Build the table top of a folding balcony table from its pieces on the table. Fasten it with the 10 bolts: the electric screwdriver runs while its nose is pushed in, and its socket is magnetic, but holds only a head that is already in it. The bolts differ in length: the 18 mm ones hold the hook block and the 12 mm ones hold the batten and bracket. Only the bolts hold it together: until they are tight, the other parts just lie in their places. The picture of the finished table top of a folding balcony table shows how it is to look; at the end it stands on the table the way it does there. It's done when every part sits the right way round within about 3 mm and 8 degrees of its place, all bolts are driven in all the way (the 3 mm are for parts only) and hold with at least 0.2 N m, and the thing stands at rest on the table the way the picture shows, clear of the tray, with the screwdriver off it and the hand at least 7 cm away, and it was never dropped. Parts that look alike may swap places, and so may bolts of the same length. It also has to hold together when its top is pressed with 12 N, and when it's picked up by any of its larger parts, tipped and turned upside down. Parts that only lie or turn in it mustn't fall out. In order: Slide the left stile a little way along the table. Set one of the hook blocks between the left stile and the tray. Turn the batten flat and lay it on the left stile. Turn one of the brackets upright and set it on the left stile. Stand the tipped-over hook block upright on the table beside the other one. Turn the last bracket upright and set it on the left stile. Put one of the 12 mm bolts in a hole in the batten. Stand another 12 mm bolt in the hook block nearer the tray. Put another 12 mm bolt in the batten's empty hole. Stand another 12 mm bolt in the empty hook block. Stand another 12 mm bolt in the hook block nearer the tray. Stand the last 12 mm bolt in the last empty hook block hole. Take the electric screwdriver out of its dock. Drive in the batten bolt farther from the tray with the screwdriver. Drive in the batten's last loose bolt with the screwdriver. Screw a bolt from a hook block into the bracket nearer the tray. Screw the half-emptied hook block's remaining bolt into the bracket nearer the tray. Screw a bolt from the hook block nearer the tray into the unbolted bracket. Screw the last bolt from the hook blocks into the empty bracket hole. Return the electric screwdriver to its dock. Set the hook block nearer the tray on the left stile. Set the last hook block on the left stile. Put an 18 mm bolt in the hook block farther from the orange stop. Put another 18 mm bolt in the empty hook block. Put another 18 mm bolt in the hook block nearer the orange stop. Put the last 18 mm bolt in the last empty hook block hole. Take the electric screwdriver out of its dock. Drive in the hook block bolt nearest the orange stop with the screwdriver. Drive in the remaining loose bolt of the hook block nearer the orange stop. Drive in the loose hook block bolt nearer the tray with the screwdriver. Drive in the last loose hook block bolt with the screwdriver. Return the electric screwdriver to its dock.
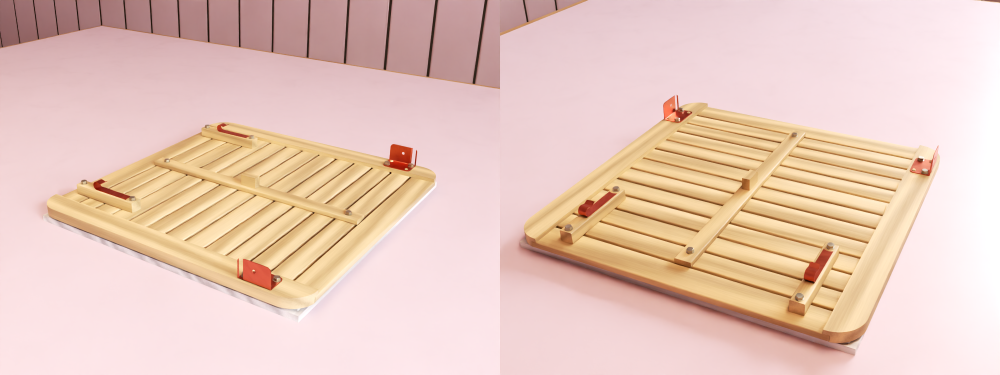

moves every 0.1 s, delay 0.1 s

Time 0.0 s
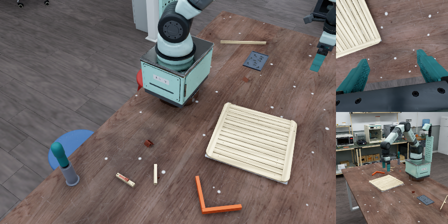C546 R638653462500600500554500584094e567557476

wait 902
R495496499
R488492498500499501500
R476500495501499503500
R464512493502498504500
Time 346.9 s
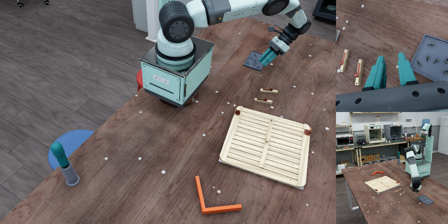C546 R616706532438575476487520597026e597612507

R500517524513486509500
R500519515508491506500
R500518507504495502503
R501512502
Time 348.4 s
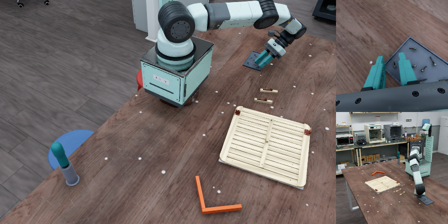C546 R616715541434572477467501594028e596632516

hold
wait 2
R500500500500500500487
hold
hold
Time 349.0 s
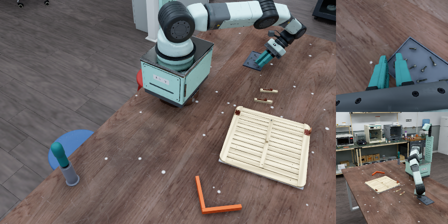C546 R616715541434572477467501594011e596632516

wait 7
R500501501
R500503501501500500500
R499505502
R499505501
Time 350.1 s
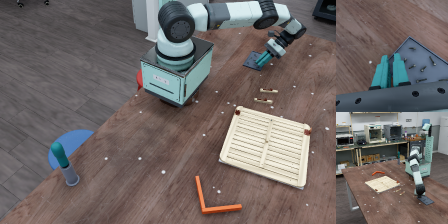C546 R616716541435572477467500594011e596633516

R499505501
R500504500
R500504500
R500504500
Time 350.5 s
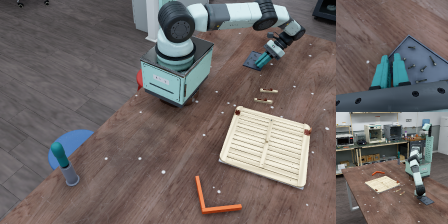C546 R616718542434572477467500594011e596634516

R500503500
R500503500
R500500500
hold
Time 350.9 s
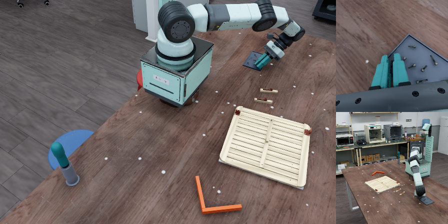C546 R616719541434572477467500594011e596636517

hold
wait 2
R500500500500500500497
hold
hold
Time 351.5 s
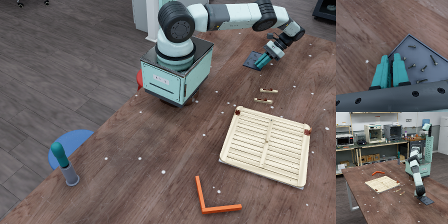C546 R616719541434572477467500594011e596635517

R500500500500500500497
hold
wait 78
R500499500
R500491499499501499500
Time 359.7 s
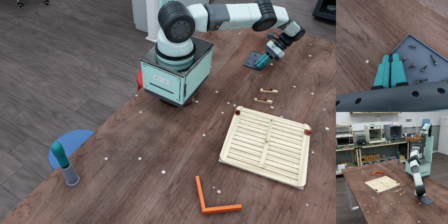C546 R616719541434572477467500594006e596635517

R500482496497502497500
R500481489492506491500
R499485483486511485500
R498490479484514481500
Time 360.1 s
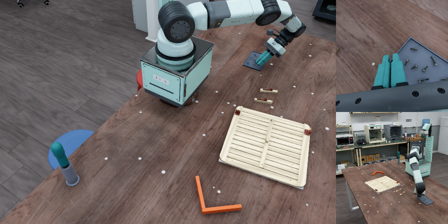C546 R616713539438575475471507595006e597625514

R497493478484516479500
R497494478484517478500
R498495478485517478500
R498497478487517478500
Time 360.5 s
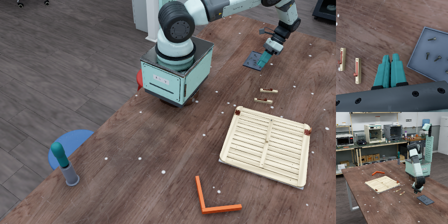C546 R614710530456584468500536593006e594604513

R498498479488517477500
R498498479489517476500
R498498478490518476500
R498499478491518476500e483482519
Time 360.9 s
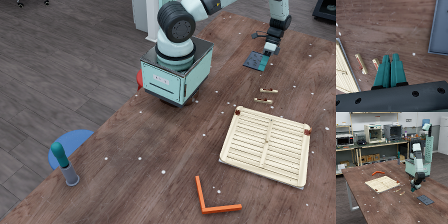C546 R613709520477589460538545581006e587590518

R498500479492518476500
R498501479494517475500
R498501479495517474500
R497503479496517475500
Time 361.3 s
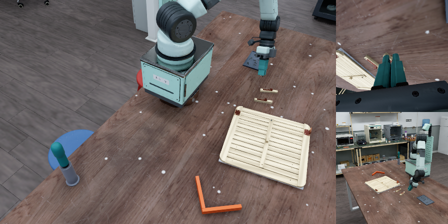C546 R612709511499588453572533561006e579584528

R497505480497516476500
R498507483498514479500
R499509486499511483500
R499512491500506489500
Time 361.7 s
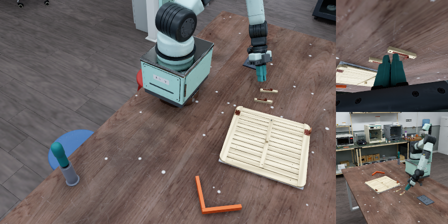C546 R611711502517583447592506540006e569588546

R499514496500503495500
R500509499
hold
hold
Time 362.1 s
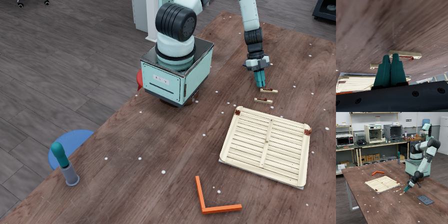C546 R611716500522581446594497534006e566597554

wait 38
R500501501
R501503501
R501504500
R500504500
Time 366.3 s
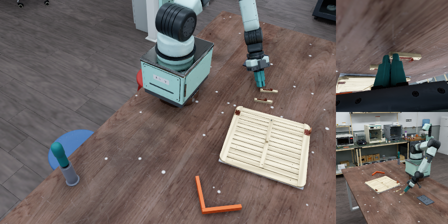C546 R611717500522581446594497534006e566597554

R500505500
R500505500
R500504500
R500504500
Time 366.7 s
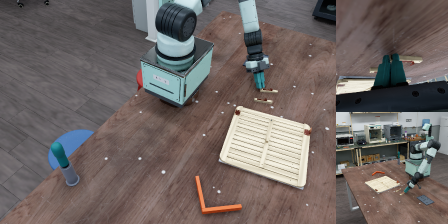C546 R611719500522581446594497534006e567599554

hold
hold
hold
hold
Re492506509
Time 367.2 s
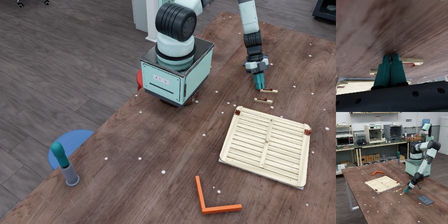C546 R611720500522581446594497534006e567600555

hold
R500500500500500499508
R500500500
hold
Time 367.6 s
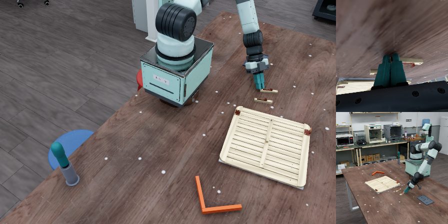C546 R611720500522581446594497534006e565602557

hold
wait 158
R500494500499499501500
R500485501498497503500
R500483504494492507500e498483495
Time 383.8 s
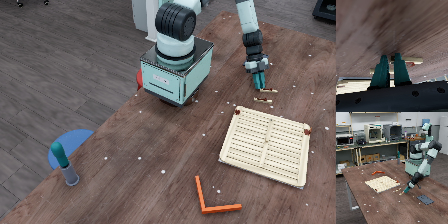C546 R611719500522581445594497534014e564601557

R500486506489485513500
R500489508486481517500
R499491509485480519504
R499493510486479520500
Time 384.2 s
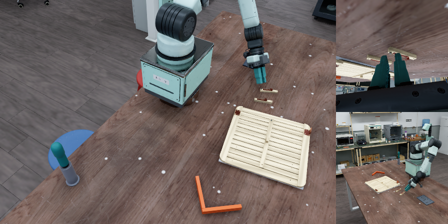C546 R611712502520576439584519551014e564596555

R500494510486478521500
R500495510487479522500
R500495510488479522500
R500496511489479522500
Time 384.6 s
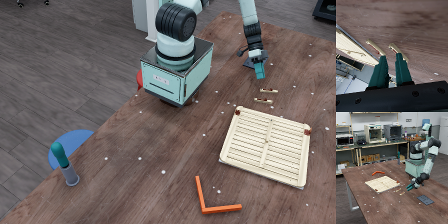C546 R611710507518569430553553566018e565596554

R500497511489479522500
R500497511490479522500
R500498512490478523504
R500498513491478523500
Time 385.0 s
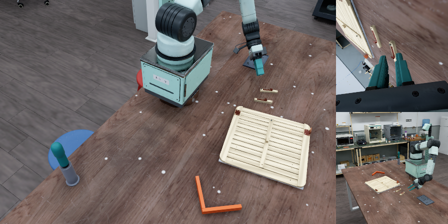C546 R611708512519563425508575566018e567596553

R500499513491478522500
R501499513491477522500
R501499513492477522500
R502499513493477521500
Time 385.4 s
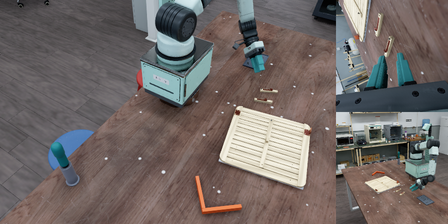C546 R611707517524560424462578550022e568596552

R501500514493476521500
R501500514492475520500
R502500514492475519500
R502501515492473519500
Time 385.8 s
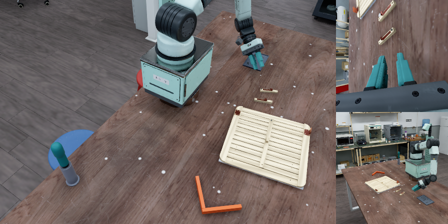C546 R612707523532561427426564521022e568595552

R502501515492473517504
R501502516492473516500
R502502516492472514500
R502502515492471512500
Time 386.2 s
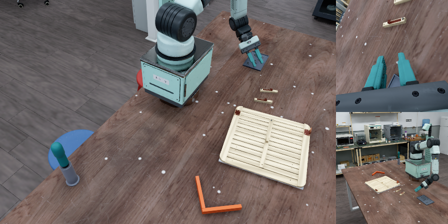C546 R613707530543563435411541480026e566594552

R503502516491471511500
R503502516490471508500
R502503516490469507503
R502504516489470504500
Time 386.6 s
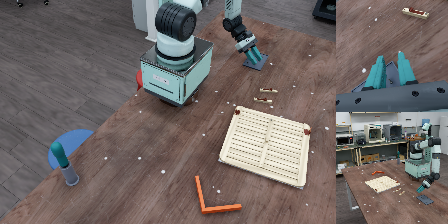C546 R614708537559563449424521438026e562593555

R503505516489471502500
R502506516489473500497
R502506513491478498500
R501509510493484497500
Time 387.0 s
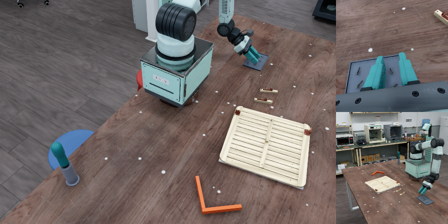C546 R615710544574559468457506410029e556596561

R501512505496491498500
R501510503498495499500
R500505501
hold
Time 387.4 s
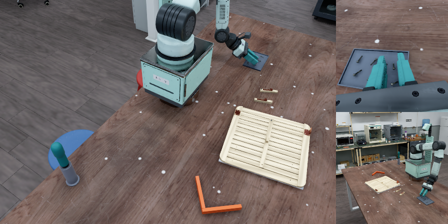C546 R616715547580555477473499404024e555602564

hold
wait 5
R500500500500500500488
hold
hold
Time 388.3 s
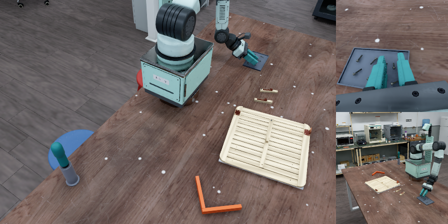C546 R615715547581555477473500404019e555603564

hold
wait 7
R500502499
R501505499500501500500
R501506499
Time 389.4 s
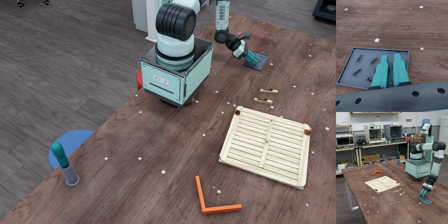C546 R615716547580555477473500404012e555603564

R500505499
R500503500
R500503501
R500504500
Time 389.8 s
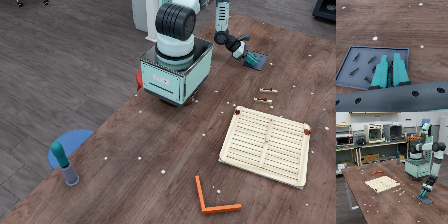C546 R616718547580555477472500404012e556605565

R500504500
R500500500
hold
hold
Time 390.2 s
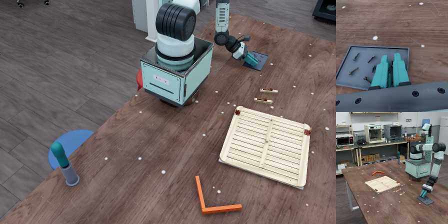C546 R616718547580555477472500404012e556606565

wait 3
R500500500500500500497
hold
hold
R500500500500500500497
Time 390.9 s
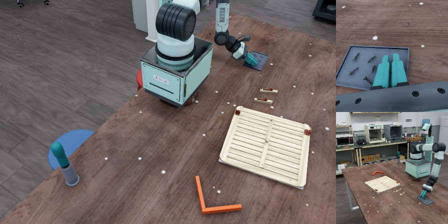C546 R616718547580555477472500404008e556606565

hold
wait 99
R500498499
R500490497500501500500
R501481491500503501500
